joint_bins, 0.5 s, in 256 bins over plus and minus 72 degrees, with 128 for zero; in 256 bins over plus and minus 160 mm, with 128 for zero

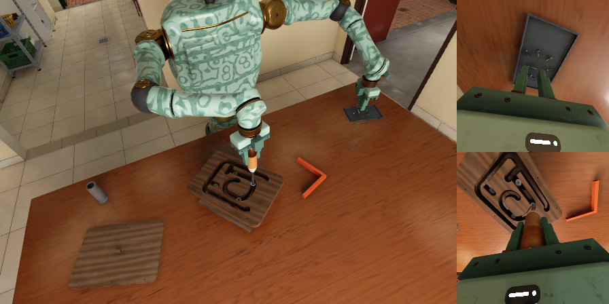R joints 99 18 -92 77 126 -108 83, 545 -75 225, 0 -1 -100, -20 98 -1, 34. L joints 21 84 -42 88 105 -71 -83, 353 570 39, 1 0 -100, 97 -25 1, 21. Torso joints 317. Base. Camera 1014 -264 840, -64 16 -75, 37 92 -11

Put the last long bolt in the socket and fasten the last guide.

128 128 128 128 128 128 128 57 132 132 129 132 132 122 211 27 128 128 128 128
